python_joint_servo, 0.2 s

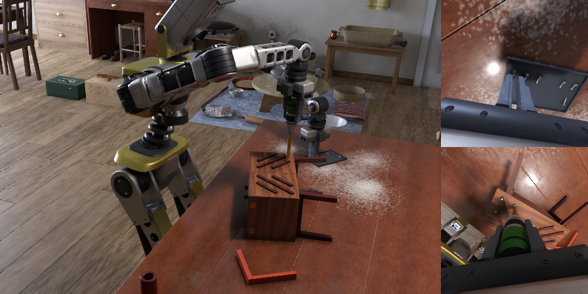R joints 117 -2 -101 71 -61 88 1, 431 73 309, 0 0 -100, 94 -35 0, 37. L joints 66 75 -91 94 -98 67 171, 392 428 22, 0 0 -100, 50 87 0, 9. Torso joints 395. Base. Camera 987 -1352 885, -45 79 -41, 86 50 2
right.servo_j([2.035, -0.033, -1.762, 1.247, -1.061, 1.542, 0.015])
right.gripper.move(0.037)
left.servo_j([1.159, 1.301, -1.592, 1.637, -1.719, 1.162, 2.983])
left.gripper.move(0.009)
torso.move(0.395)
base.move(0.000, 0.000, 0.000)

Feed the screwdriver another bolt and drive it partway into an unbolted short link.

right.servo_j([2.036, -0.033, -1.761, 1.247, -1.060, 1.543, 0.016])
right.gripper.move(0.000)
left.servo_j([1.153, 1.300, -1.594, 1.634, -1.721, 1.153, 2.982])
